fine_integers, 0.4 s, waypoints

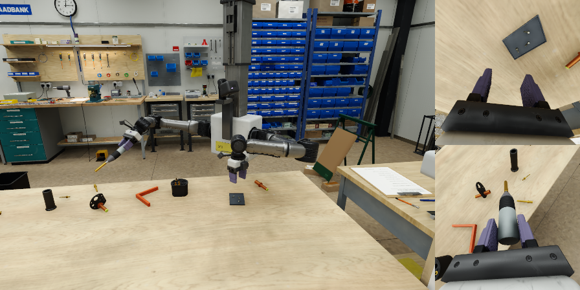R 600 -383 229, 81 -4 -59, -5 -100 0, 37. L 449 288 155, 0 0 -100, -99 17 0, 56. Base. Camera 1400 854 689, -77 -55 -32, -58 81 -1
59968,-38339,22855,27815,-747,14105,3724,44884,28816,15503,-20211,24038,16,5578,0,0,0

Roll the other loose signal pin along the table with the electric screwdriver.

60083,-38232,22988,27758,-751,14222,0,45020,28931,15578,-20207,24036,15,5578,6151,5847,652
